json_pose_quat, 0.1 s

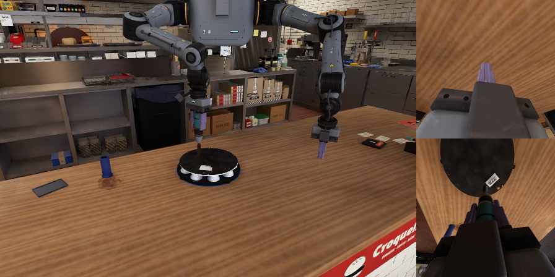R 451 -98 245, 0 0 -100, 66 75 0, 36. L 520 399 148, 0 0 -100, -46 -89 0, 0. Base. Camera 1440 -32 597, -92 -2 -38, -3 100 0
{"right": {"position": [0.451, -0.098, 0.245], "rotation": [0.000, 0.351, 0.936, -0.002], "gripper": 0.036}, "left": {"position": [0.520, 0.399, 0.148], "rotation": [0.000, 0.972, -0.235, 0.002], "gripper": 0.000}, "base": [0.000, 0.000, 0.000]}

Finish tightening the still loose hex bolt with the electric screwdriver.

{"right": {"position": [0.489, -0.079, 0.243], "rotation": [0.001, 0.314, 0.949, 0.000], "gripper": 0.001}}
